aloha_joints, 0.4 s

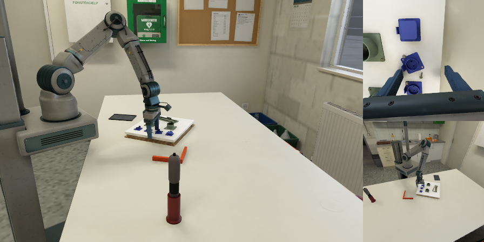R joints -16 52 -41 124 78 35 -29, 456 -118 43, 7 5 -100, -83 -55 -8, 84. Torso joints 547. Base. Camera -253 -1186 569, 60 72 -34, 77 -64 2
[-0.283, 0.899, -0.721, 2.171, 1.364, 0.618, -0.514, 0.76, 0.547, 0.000, 0.000, 0.000]

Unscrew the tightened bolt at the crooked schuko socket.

[-0.322, 0.869, -0.772, 2.184, 1.319, 0.646, -0.474, 0.76, 0.545, 0.000, 0.000, 0.000]
